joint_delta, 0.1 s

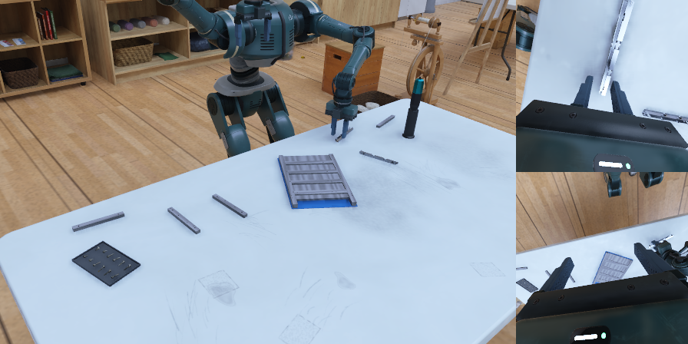R joints -6 127 40 114 -43 99 -137, 310 -277 1140, 0 0 -100, 0 100 0, 110. L joints 89 7 -107 72 -86 73 -7, 502 0 785, 0 1 -100, 95 31 0, 33. Torso joints 317. Base. Camera 1606 -1290 1575, -67 54 -50, 62 79 3

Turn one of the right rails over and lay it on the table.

L509503505506505508501500
